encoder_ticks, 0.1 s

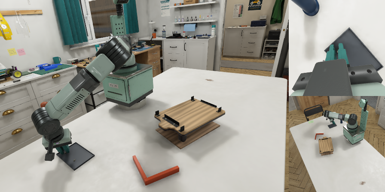R joints 46 84 -53 81 47 61 111, 52 -513 20, -34 25 -91, 58 81 0, 12. Camera 717 -763 517, -57 71 -41, 80 59 -8
2570,3000,1440,2967,2580,2747,3309,12

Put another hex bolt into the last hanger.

2571,3000,1440,2967,2580,2747,3308,0
